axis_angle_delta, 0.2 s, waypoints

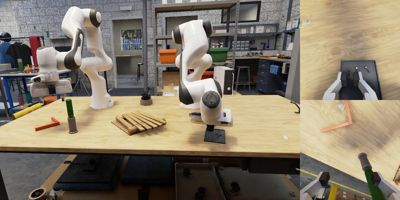R 521 -441 179, 1 0 -100, -56 83 0, 80. L 527 403 45, -71 17 -68, 24 97 0, 12. Camera 1460 198 436, -96 -11 -26, -10 99 -4

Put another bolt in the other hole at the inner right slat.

right position: 0.0 0.0 0.0; rotation: 1.00 0.01 0.02 0.2
left position: 0.0 0.0 -0.2
